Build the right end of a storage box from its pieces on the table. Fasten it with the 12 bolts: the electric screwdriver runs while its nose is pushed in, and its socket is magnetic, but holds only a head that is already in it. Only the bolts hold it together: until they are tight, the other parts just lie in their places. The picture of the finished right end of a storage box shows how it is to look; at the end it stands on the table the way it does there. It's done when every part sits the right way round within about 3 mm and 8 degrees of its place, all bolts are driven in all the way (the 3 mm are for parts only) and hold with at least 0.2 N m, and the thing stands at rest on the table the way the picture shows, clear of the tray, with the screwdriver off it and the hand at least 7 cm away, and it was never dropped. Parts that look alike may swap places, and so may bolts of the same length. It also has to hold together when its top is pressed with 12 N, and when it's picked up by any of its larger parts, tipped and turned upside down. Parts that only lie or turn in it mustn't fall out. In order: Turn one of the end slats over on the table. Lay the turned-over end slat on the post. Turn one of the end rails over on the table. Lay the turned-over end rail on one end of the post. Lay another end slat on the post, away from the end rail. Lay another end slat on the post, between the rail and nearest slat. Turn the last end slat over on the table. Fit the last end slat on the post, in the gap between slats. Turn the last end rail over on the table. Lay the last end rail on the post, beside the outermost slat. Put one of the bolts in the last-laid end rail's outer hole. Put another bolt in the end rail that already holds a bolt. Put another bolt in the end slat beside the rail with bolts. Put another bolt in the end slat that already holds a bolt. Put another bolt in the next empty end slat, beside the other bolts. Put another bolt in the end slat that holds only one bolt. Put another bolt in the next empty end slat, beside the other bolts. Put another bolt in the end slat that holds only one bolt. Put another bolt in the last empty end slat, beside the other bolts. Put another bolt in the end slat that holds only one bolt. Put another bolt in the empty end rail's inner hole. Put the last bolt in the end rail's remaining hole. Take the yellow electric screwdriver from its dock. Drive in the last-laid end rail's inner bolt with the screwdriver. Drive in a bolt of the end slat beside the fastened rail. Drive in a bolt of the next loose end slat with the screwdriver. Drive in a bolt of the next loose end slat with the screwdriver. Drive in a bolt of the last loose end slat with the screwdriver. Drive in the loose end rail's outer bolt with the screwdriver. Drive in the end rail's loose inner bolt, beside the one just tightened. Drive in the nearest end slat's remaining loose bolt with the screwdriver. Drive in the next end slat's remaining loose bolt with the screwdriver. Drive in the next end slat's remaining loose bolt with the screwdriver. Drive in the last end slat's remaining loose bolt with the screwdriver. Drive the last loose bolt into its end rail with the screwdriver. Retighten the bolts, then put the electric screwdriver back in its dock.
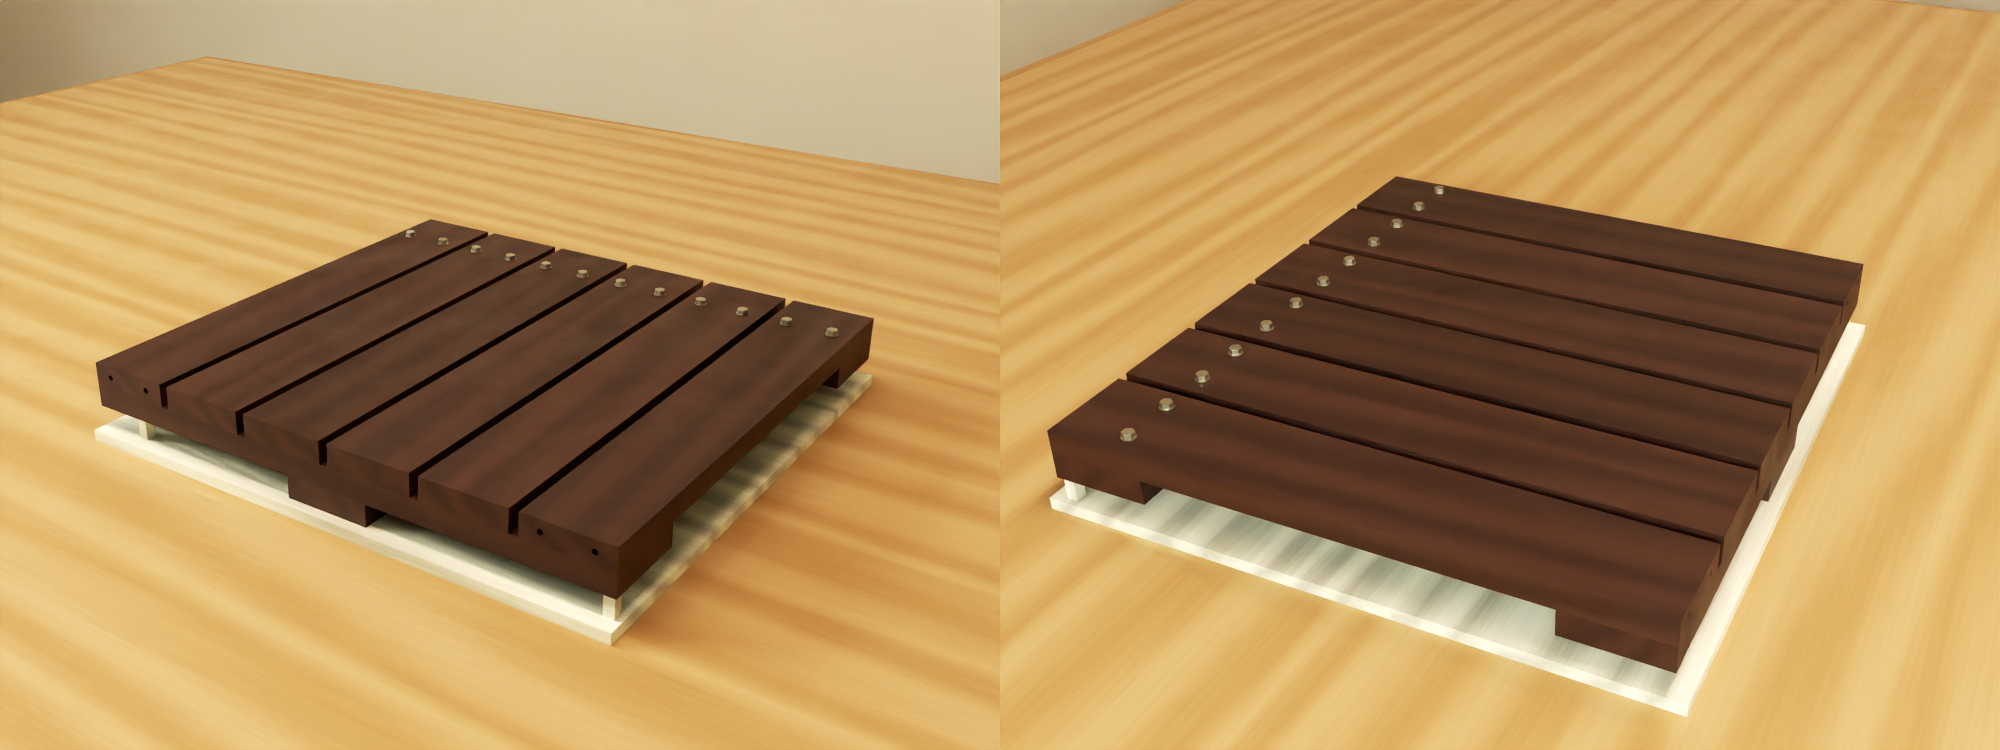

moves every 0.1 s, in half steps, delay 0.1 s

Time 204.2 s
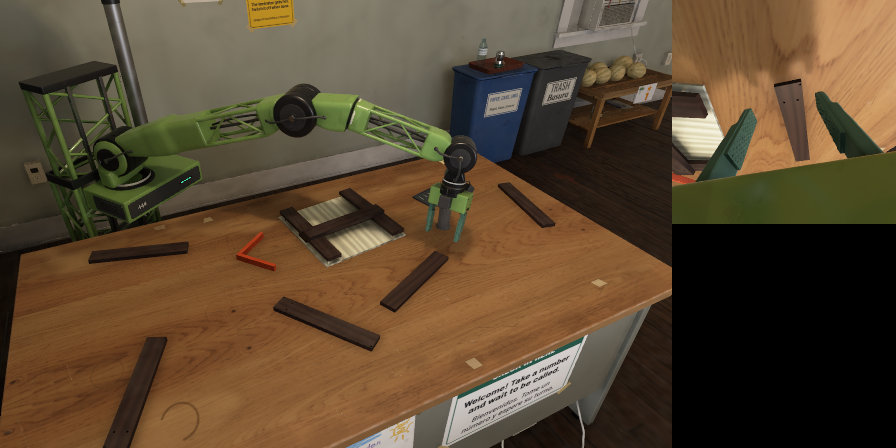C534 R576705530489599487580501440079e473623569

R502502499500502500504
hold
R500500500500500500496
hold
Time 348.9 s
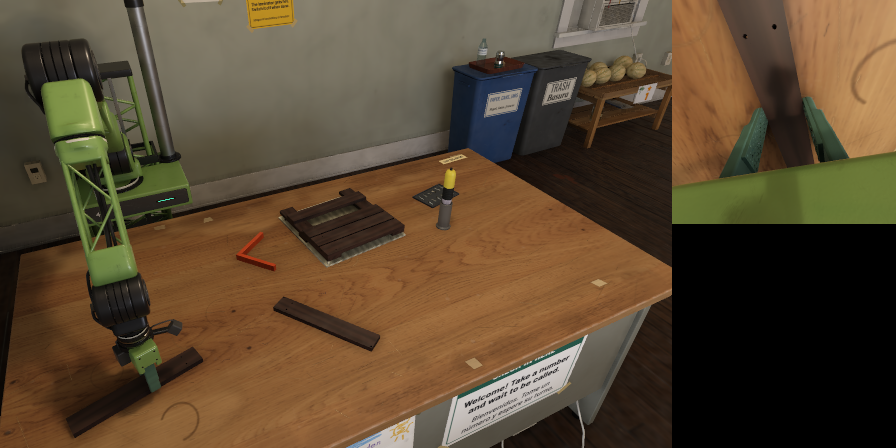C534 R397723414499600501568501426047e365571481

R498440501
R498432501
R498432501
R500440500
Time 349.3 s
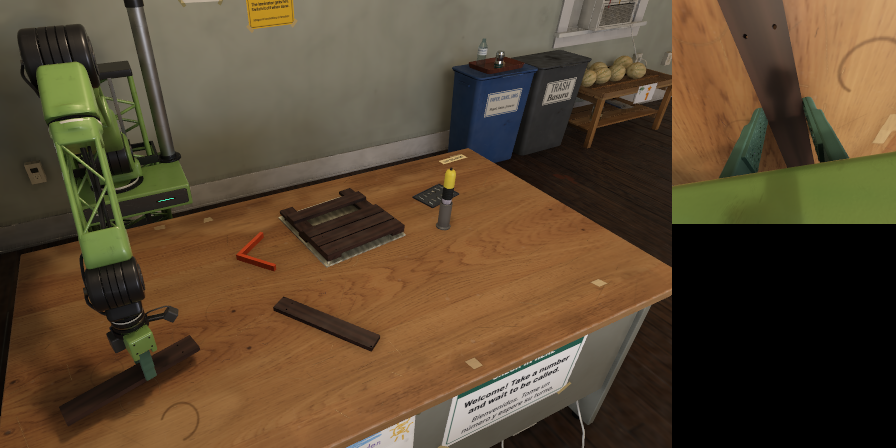C534 R397711414499600501568501426047e363564486

R500454500
R502468499
hold
hold
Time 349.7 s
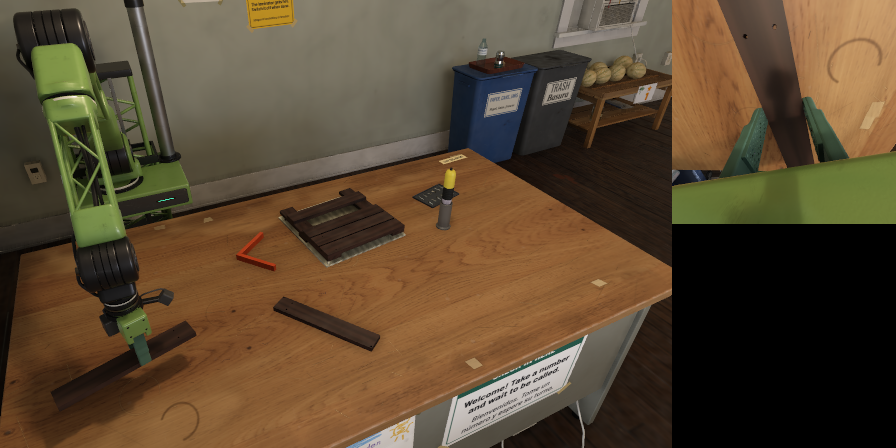C534 R397701414499600501568501426047e360559490

R500500500
R500498500
hold
B500500503
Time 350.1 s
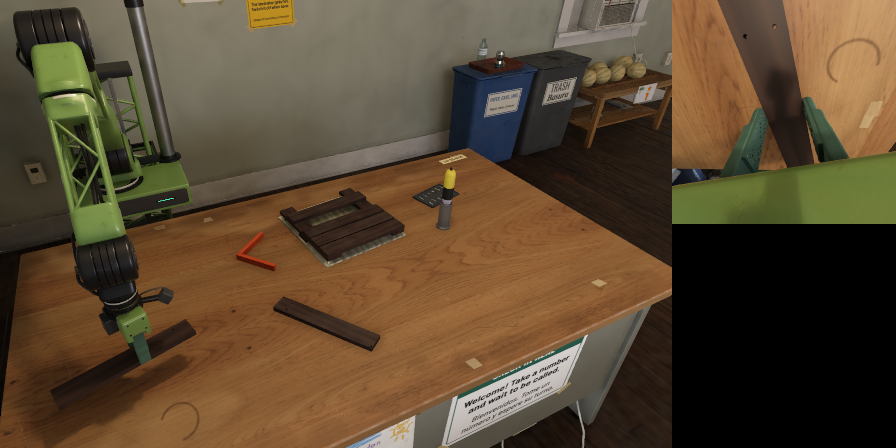C534 R397700414499600501568501426047e360559491

B500500512
B500500525
B500500537
B500500548
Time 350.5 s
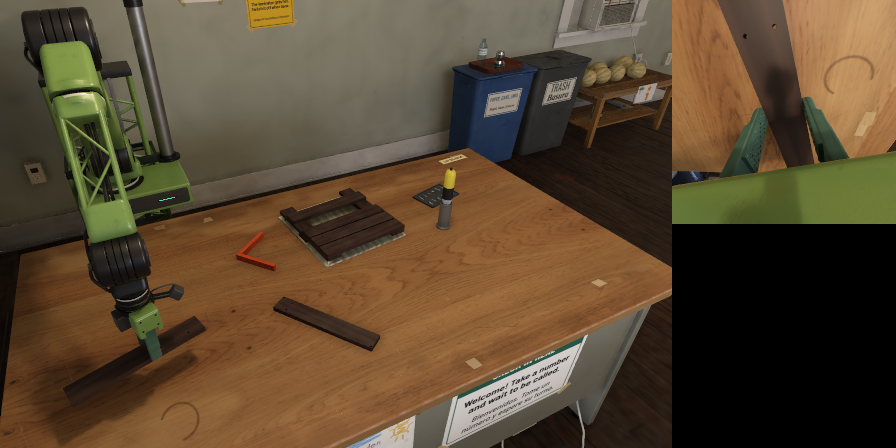C534 R404700418499600501570501429047e365559493

B500500558
B500500566
B500500571
B500500574
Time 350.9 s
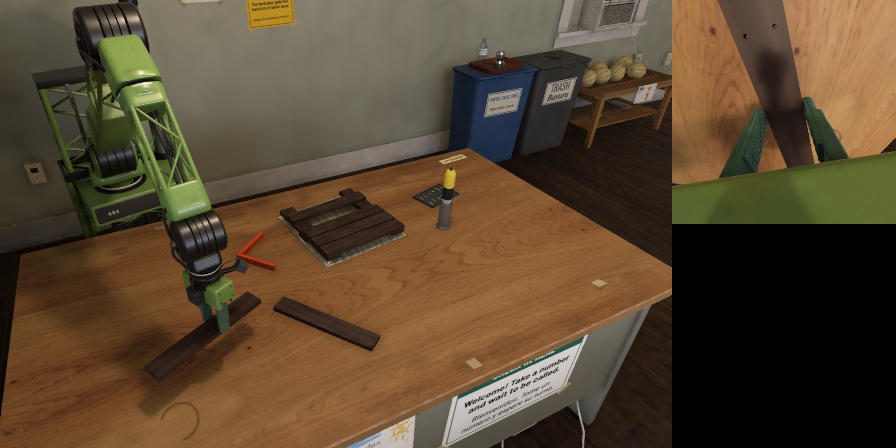C534 R437700439499600501581501442047e386559506

B500500575
B500500573
B500500569
B500500563
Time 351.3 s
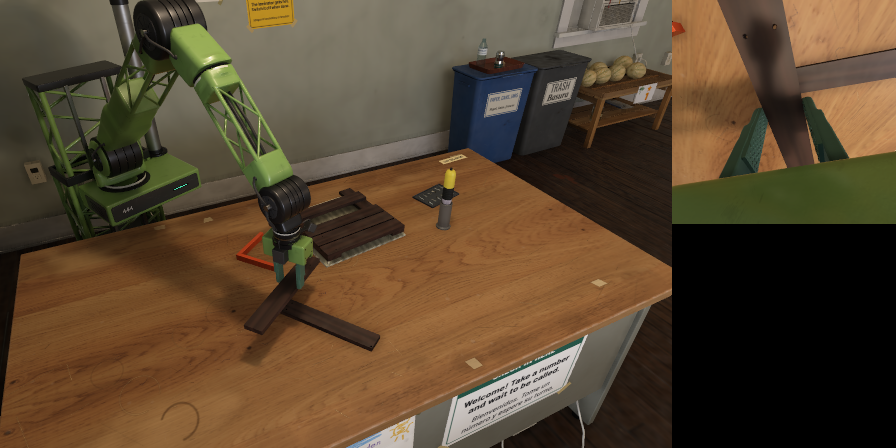C534 R475700475499600500592501462047e409559529

B500500555
B500500545
B500500533
B500500521
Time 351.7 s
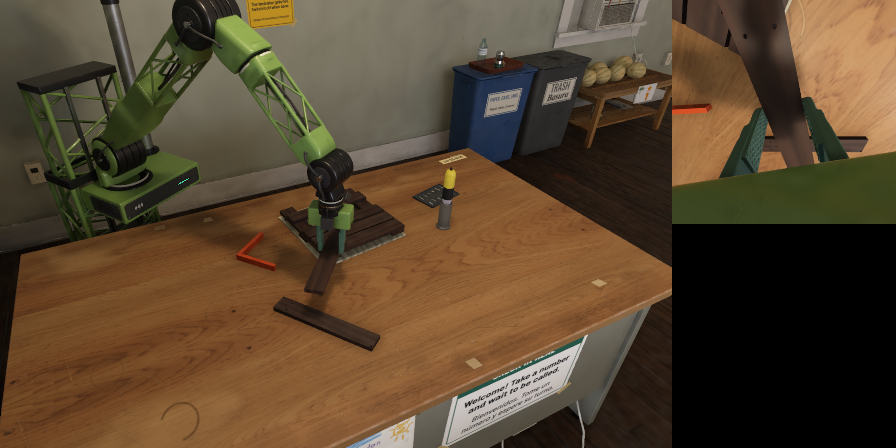C534 R497700507499600500598501478047e423559549

hold
hold
hold
hold
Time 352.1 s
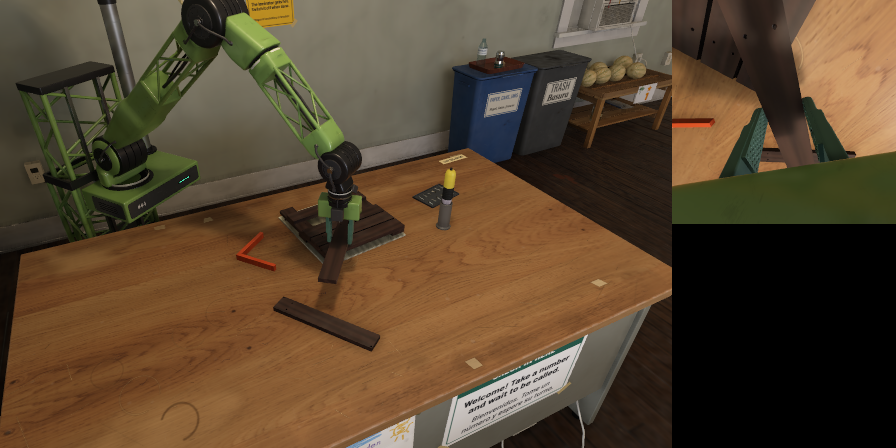C534 R501700514499600500598501482047e426559553

hold
hold
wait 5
R500500503500498500500
R498500511500488500500
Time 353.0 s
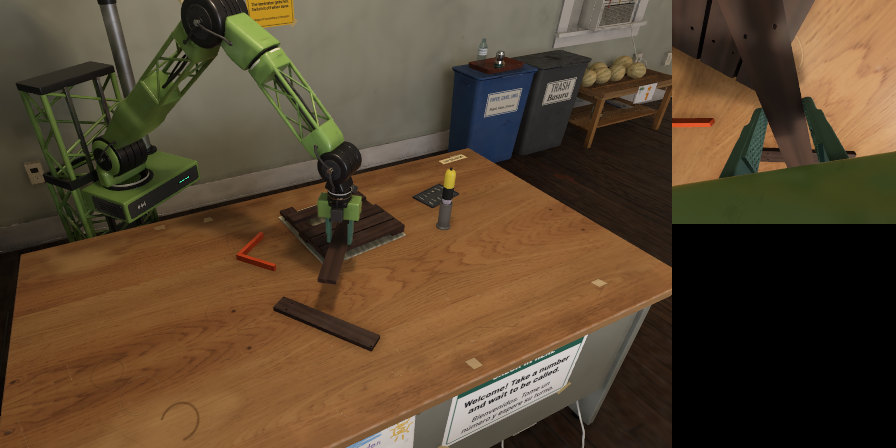C534 R501700514499600500598501482047e426559553

R497498520500476500500
R495498531500466500500
R494498536500458500500
R494498541500452500500
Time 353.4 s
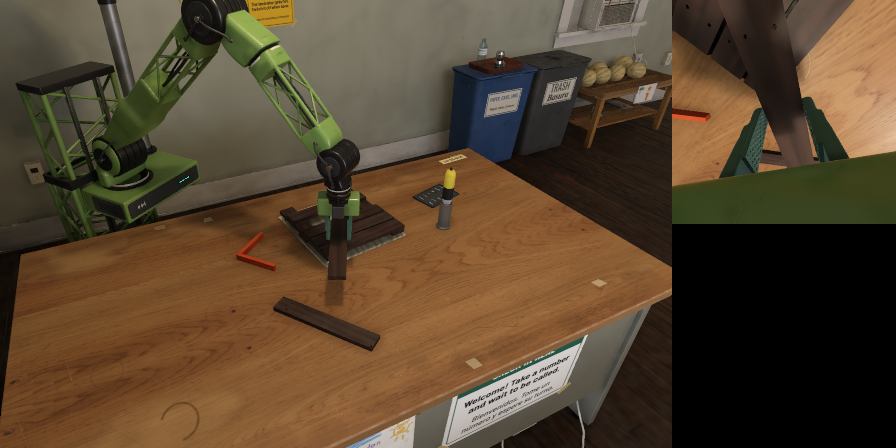C534 R500700519499600500600501503047e425557556

R494498541500450500500
R493500542500452500500
R493500542500452500500
R493500542501450502500
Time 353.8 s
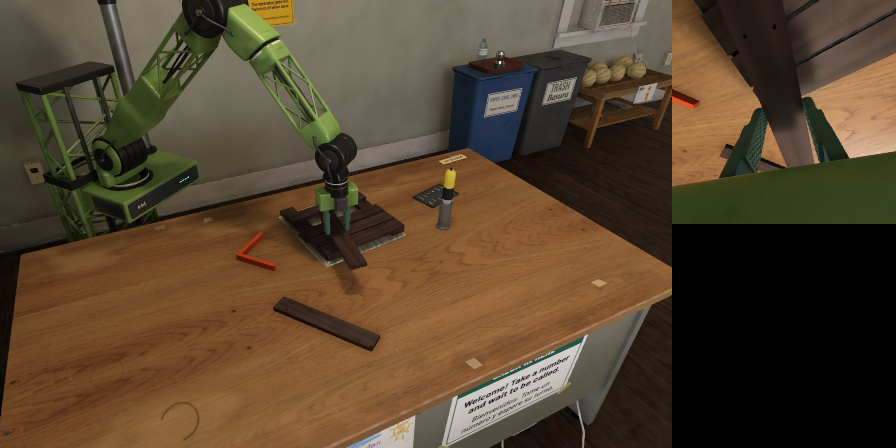C534 R498700528499600499592501539047e425555561

R493498542501450502500
R494498543500452500500
R492500545500452500500
R493502542500452500500
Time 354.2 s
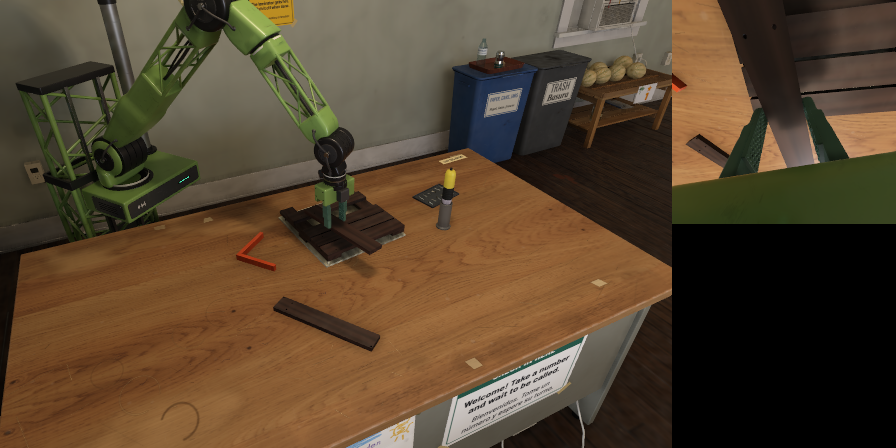C534 R497700538499600499571501571047e425552566

R494500541500450500500
R494498541500450500500
R494500541500452500500
R496500542500452500500
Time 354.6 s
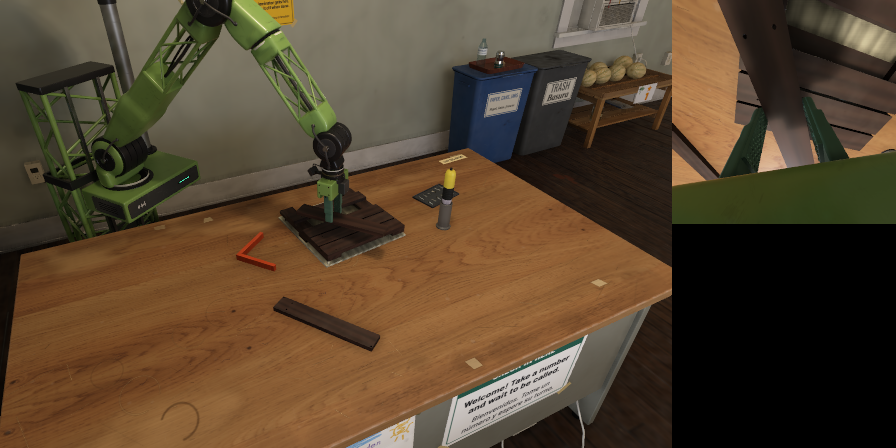C534 R496700546500600499539501592047e424550572

R496498542500452500500
R493496542500452500500
R491496543500450500500
R491498543500450500500
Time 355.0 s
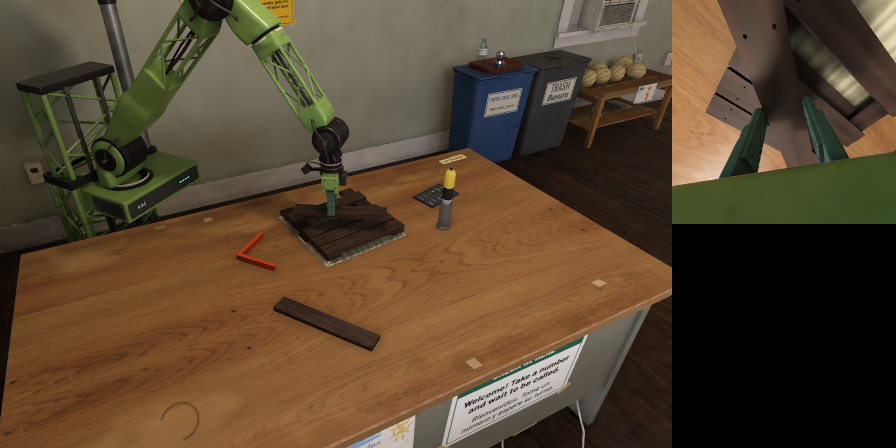C534 R494700556500600498502502600047e424548577

R493498542501452502500
R493498542501452502500
R492502540502452499500
R494518536502456499500
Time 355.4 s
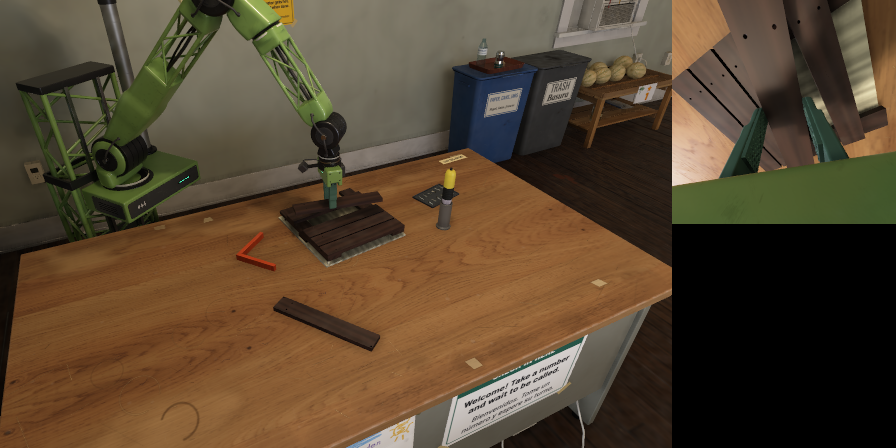C534 R493700565500600499465501594047e423546583

R495534531500464500500
R500542517500480500500
R499536506500494500500
R500522500
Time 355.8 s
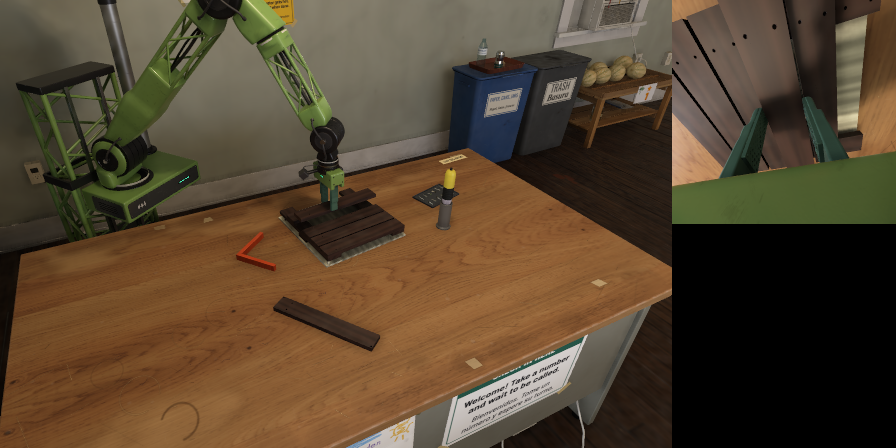C534 R492707570501600499445501584047e427548586

hold
hold
hold
hold
hold
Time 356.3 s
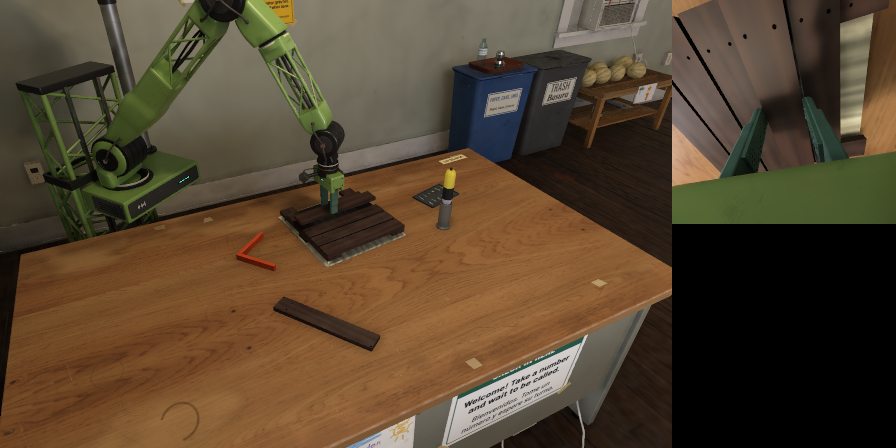C534 R492709570501600499445501584047e428550585

hold
hold
hold
hold
hold
R500500500500498500500
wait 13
R500512500
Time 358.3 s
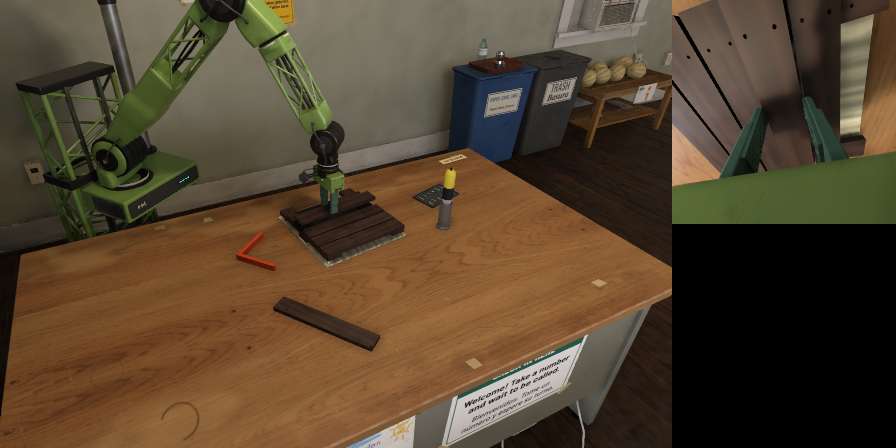C534 R492709570501600499445501583047e428550585

R498524501
R500528500
R500520500
R499512498
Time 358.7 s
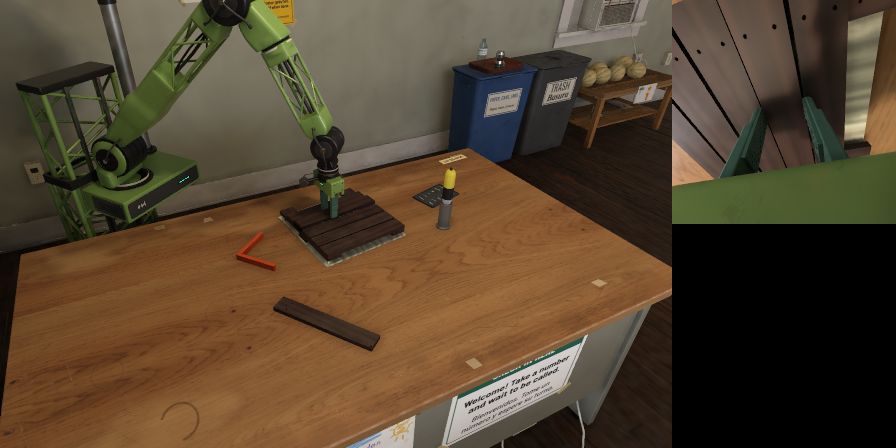C534 R492713570501600499445501583047e431552585

hold
hold
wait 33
R501500502
R501502502
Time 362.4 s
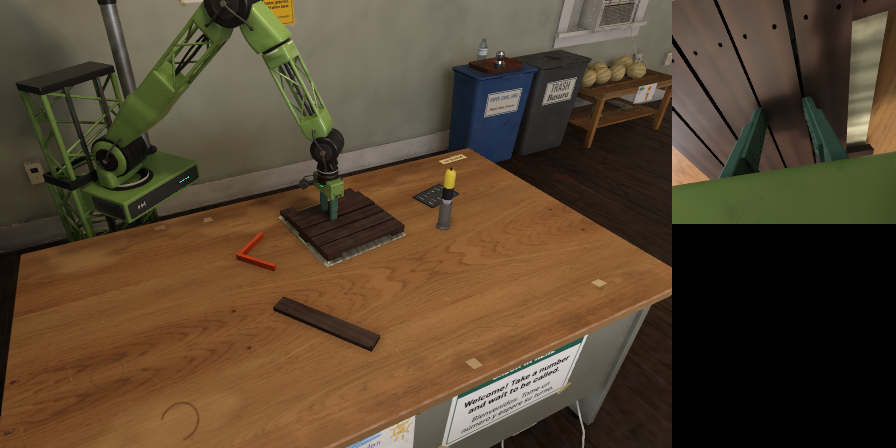C534 R492714570501600499445501583047e432553584

R500504500
hold
R500504500499500498515
R500504500499500498505
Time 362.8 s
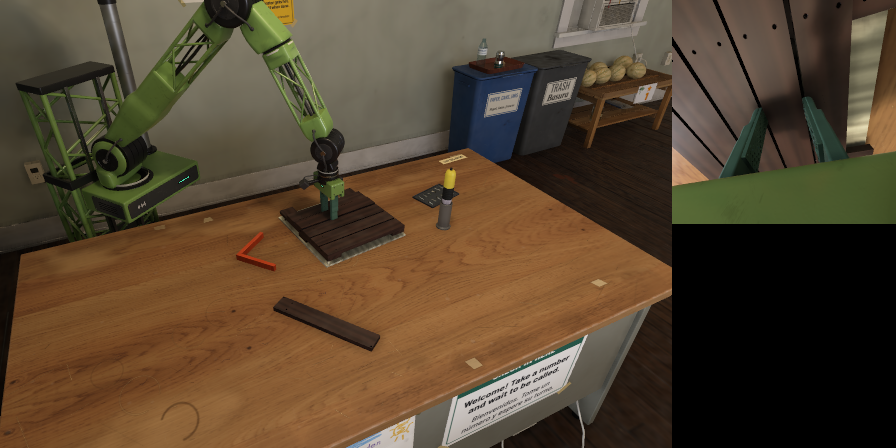C534 R492715570500600499445501583047e432553584

R500504500
hold
hold
hold
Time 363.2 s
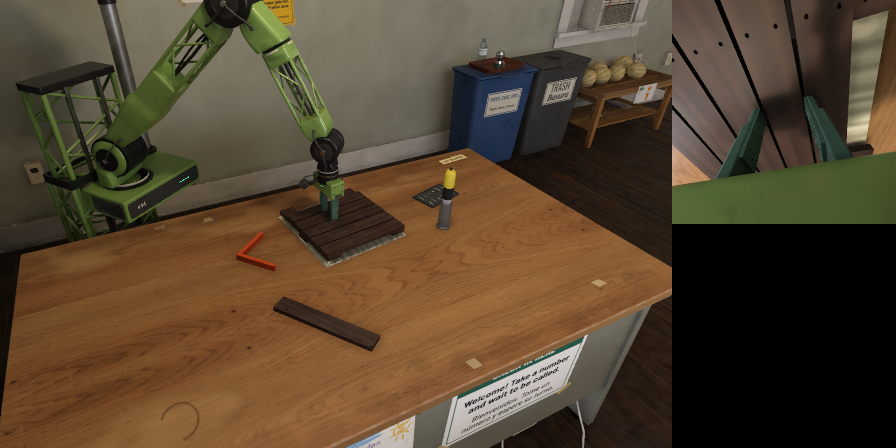C534 R492714570501600499444501583051e432553584

R500498500500502500506
R500482500
R500468500500500500505
R498464501
R500476500
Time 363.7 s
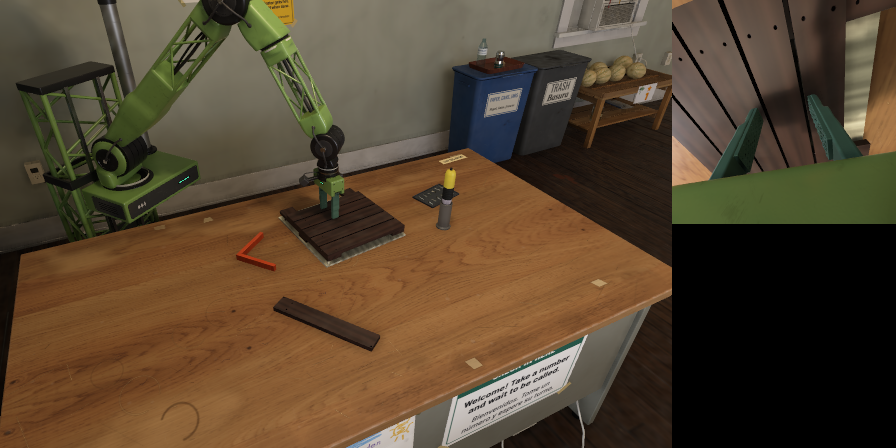C534 R492711570500600499445501583059e429551585

hold
hold
hold
hold
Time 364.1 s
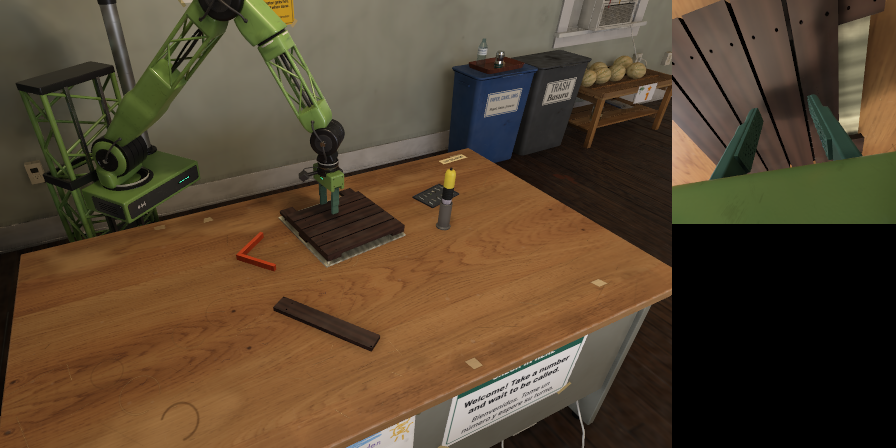C534 R492708570500600499445501583060e428549585

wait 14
R500500500500500500497
R500508500
R500524500
R500530500
R500524500
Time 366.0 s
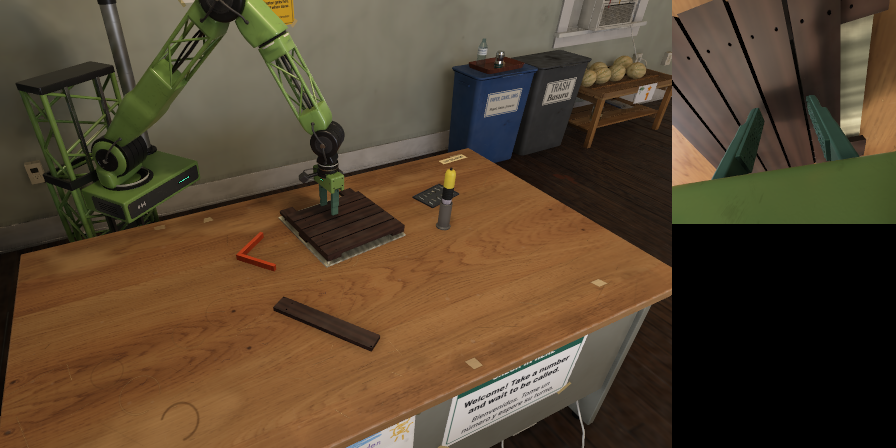C534 R492710570500600499445501583057e429551585

R500514500
R500510500500500500503
R500506500500500500503
R500504500500500500497
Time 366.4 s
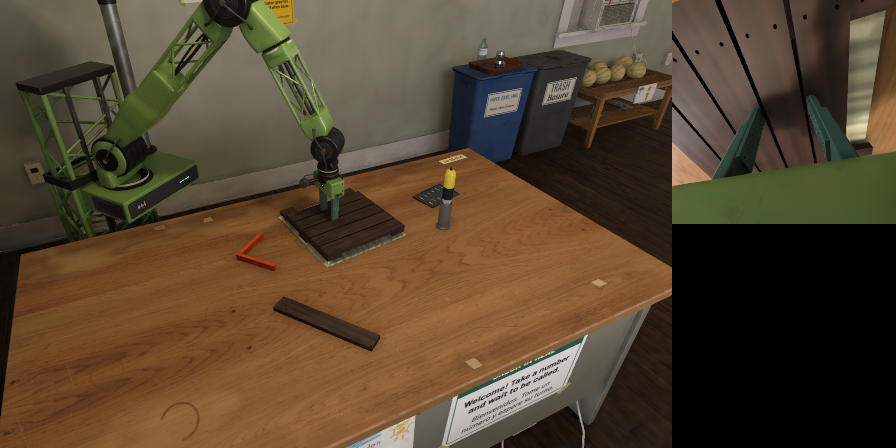C534 R492714570500600499445501583057e431553585

hold
hold
hold
hold
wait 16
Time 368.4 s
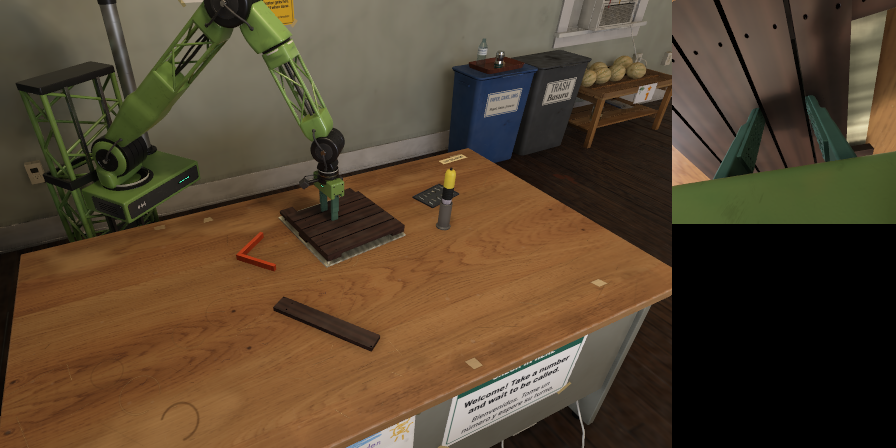C534 R492714570500600499445501583054e432553584

R500502500
R498504501
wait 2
R500504500500500500460
R500504500500500500460
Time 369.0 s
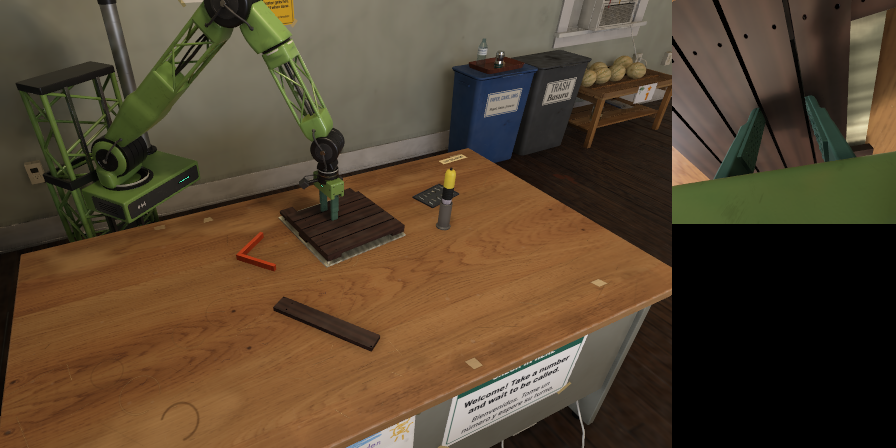C534 R492714570500600499445501583054e432553584

R500504500500500500460
R500500500499500498463
R500500500
R500500500500500500500
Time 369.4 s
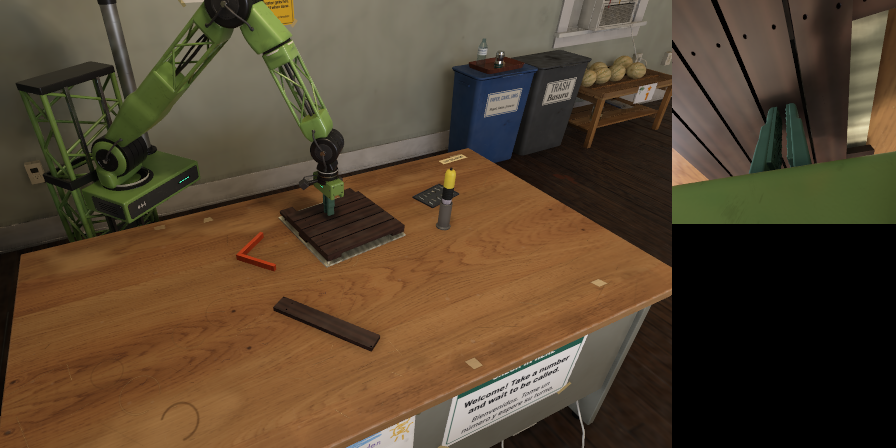C534 R492715570501600499445501583001e432553585

R502498499
R502490499
R500484500
R500482500
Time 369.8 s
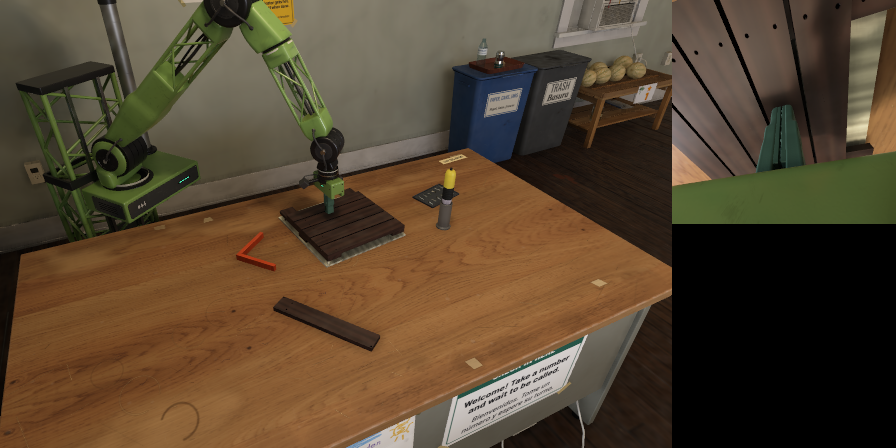C534 R492713570501600499445501583000e431553585

R500486500
hold
hold
hold
hold
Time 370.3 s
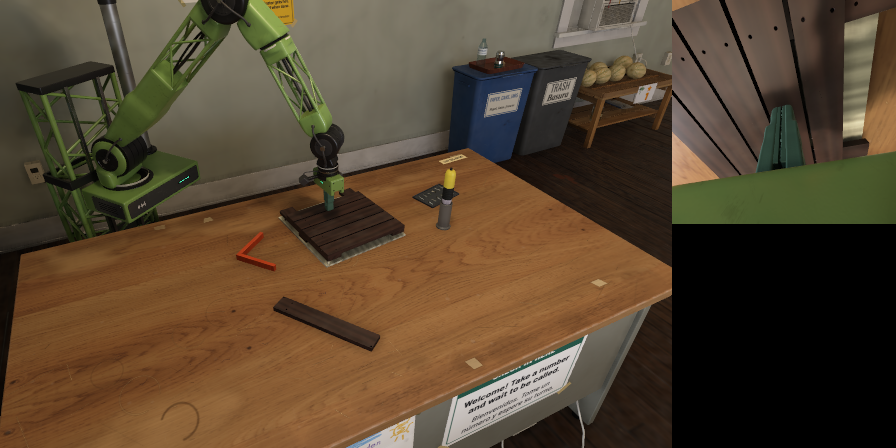C534 R492711570501600499445501583000e430551585

hold
R500494500500500500540
R498480501500500500540
R498476501500500500540
R500486500500500500539
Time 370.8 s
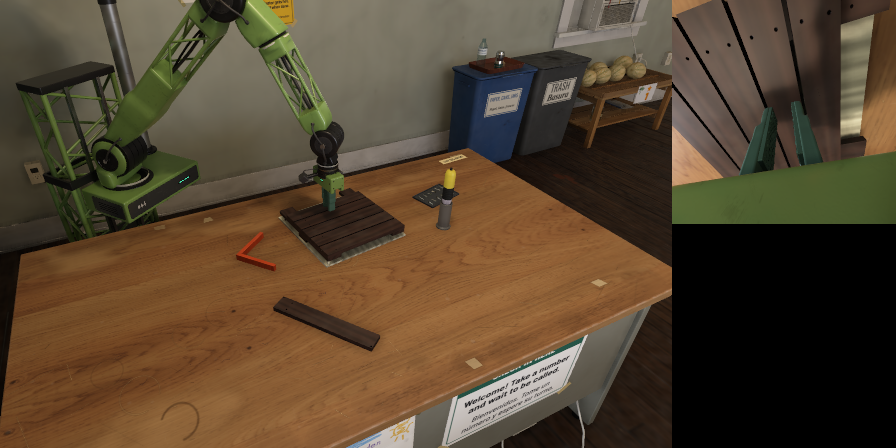C534 R492708570501600499445501583028e428550585

R500498500
hold
hold
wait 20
R500508500500500500497
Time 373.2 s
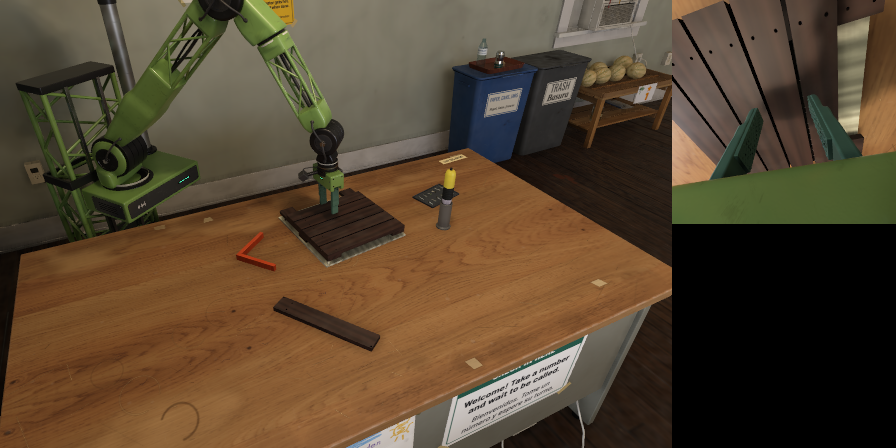C534 R492708570501600499445501583060e427549586

R501522502
R503530500500500500497
R502526499
R500518500
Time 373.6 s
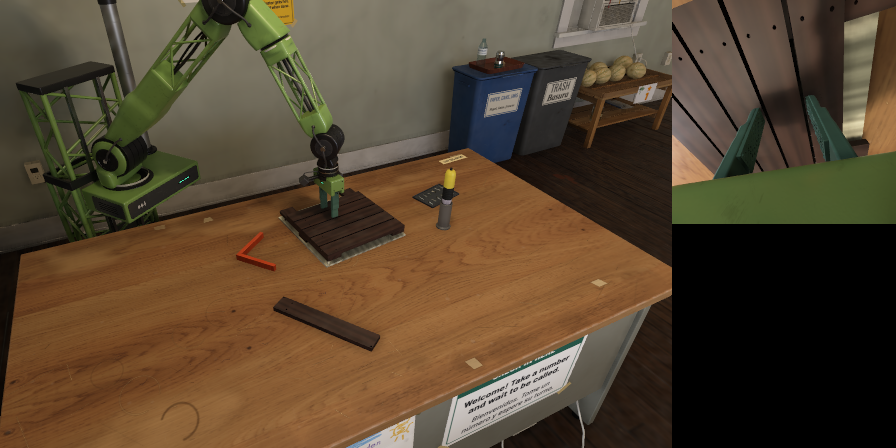C534 R492712570501600499445501583055e430551585

R500510500
R500504500
R500504500
R501504502500500500503
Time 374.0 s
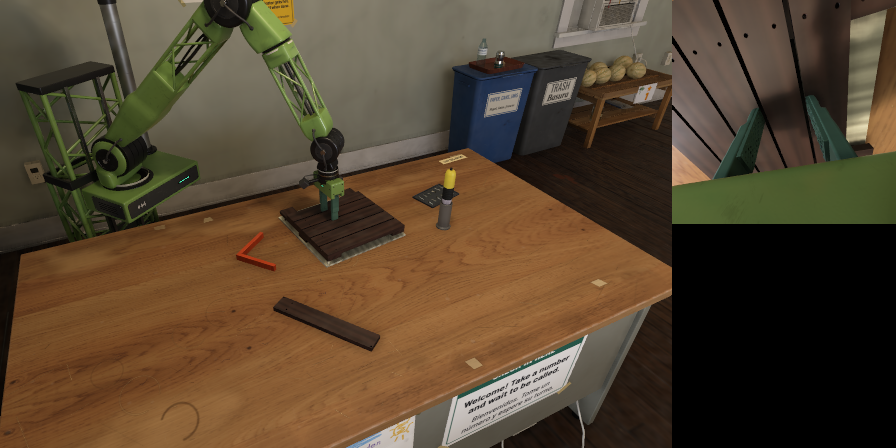C534 R492714570501600499445501583055e432553585

R503504500500500500503
hold
R500504500500500500497
hold
